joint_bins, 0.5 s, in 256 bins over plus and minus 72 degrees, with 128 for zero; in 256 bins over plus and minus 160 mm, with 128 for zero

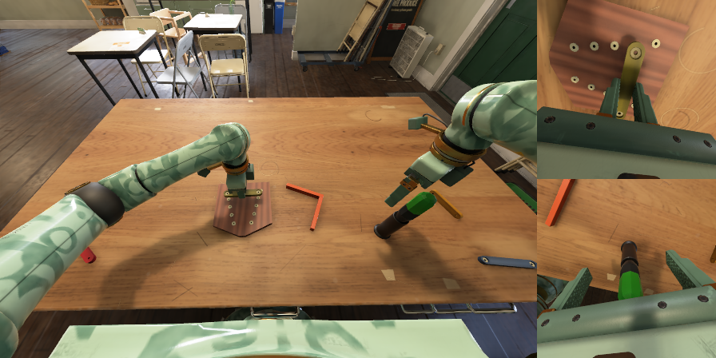R joints 63 72 -49 125 129 -126 62, 399 -339 183, 0 1 -100, 50 -87 -1, 110. L joints 66 21 -68 96 102 -124 21, 480 79 61, 0 0 -100, 100 4 0, 20. Torso joints 276. Base. Camera 166 -1 542, 60 -1 -80, -1 -100 0

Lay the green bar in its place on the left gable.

128 128 128 128 128 128 128 255 128 128 128 128 127 128 128 38 128 128 128 128
